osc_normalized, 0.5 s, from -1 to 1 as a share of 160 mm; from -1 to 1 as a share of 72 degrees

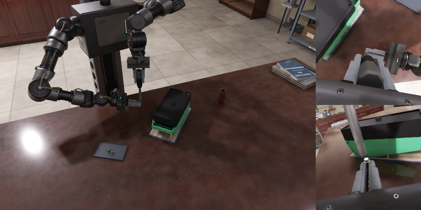R 497 -50 75, 49 85 -20, 87 -50 0, 4. L 505 -43 235, 20 -12 -97, -50 -86 0, 29. Base. Camera 1420 -508 922, -65 41 -64, 54 84 0

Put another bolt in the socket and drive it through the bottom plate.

[0.000, 0.000, 0.000, 0.000, 0.000, 0.000, 1.00, 0.007, -0.011, -0.067, 0.000, 0.000, 0.000, 1.00, 0.000, 0.000, 0.000]
